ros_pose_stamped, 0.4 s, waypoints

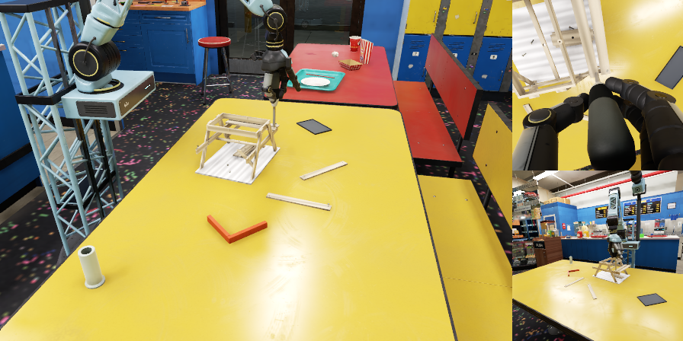R 699 100 243, 4 5 -100, 49 87 6, 24, tips 0 -20 175, 30 19 177, 0 27 178, -30 107 171. Base. Camera 825 -1326 729, -12 86 -49, 99 14 -1
pose: {position: {x: 0.6986, y: 0.0999, z: 0.2426}, orientation: {x: 0.256, y: 0.966, z: 0.028, w: 0.012}}
gripper: {position: 0.0236}
thumb: {thumb_x: 0.0000, thumb_y: -0.0203, thumb_z: 0.1751}
index: {index_x: 0.0303, index_y: 0.0194, index_z: 0.1771}
middle: {middle_x: 0.0000, middle_y: 0.0266, middle_z: 0.1779}
ring: {ring_x: -0.0303, ring_y: 0.1075, ring_z: 0.1707}
base: {forward: 0.0000, left: 0.0000, turn_left: 0.000}

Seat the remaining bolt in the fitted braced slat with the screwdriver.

pose: {position: {x: 0.6929, y: 0.0973, z: 0.2417}, orientation: {x: 0.491, y: 0.871, z: 0.019, w: 0.019}}
gripper: {position: 0.0091}
thumb: {thumb_x: 0.0000, thumb_y: 0.0042, thumb_z: 0.1635}
index: {index_x: 0.0303, index_y: 0.0011, index_z: 0.1699}
middle: {middle_x: 0.0000, middle_y: 0.0056, middle_z: 0.1706}
ring: {ring_x: -0.0303, ring_y: 0.1077, ring_z: 0.1706}
